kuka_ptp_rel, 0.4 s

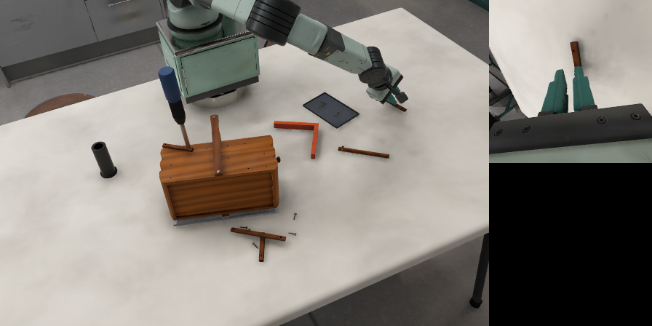R joints -10 82 52 89 -52 17 -126, 343 454 38, -16 59 -79, 20 -76 -61, 14. Camera 1240 -337 920, -67 22 -70, 39 92 -8

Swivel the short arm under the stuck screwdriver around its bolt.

PTP_REL {A1 1.25, A2 -4.42, A3 2.04, A4 2.82, A5 1.40, A6 1.90, A7 1.48}
